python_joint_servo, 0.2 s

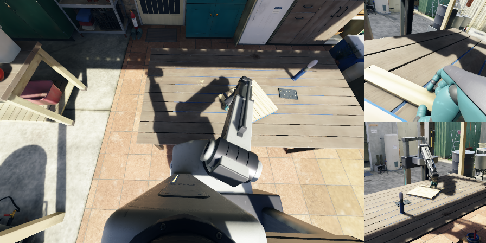R joints 25 68 155 6 -105 -133, 465 -202 4, -29 -25 -92, -44 89 -10, 13, tips 17 24 104, 17 72 105, 7 33 70, -8 29 64, -17 31 57. Torso joints 690. Base. Camera 10 172 884, 36 1 -93, 3 -100 0
arm.servo_j([0.430, 1.192, 0.155, 0.103, -1.834, -2.318])
arm.gripper.move(0.013)
arm.move_thumb(0.017, 0.024, 0.104)
arm.move_index(0.017, 0.072, 0.105)
arm.move_middle(0.007, 0.033, 0.070)
arm.move_ring(-0.008, 0.029, 0.064)
arm.move_little(-0.017, 0.031, 0.057)
torso.move(0.690)
base.move(0.000, 0.000, 0.000)

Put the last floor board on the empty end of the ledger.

arm.servo_j([0.428, 1.209, 0.150, 0.104, -1.851, -2.313])
arm.gripper.move(0.000)
arm.move_thumb(0.018, 0.032, 0.101)
arm.move_index(0.019, 0.064, 0.102)
arm.move_little(-0.016, 0.031, 0.057)
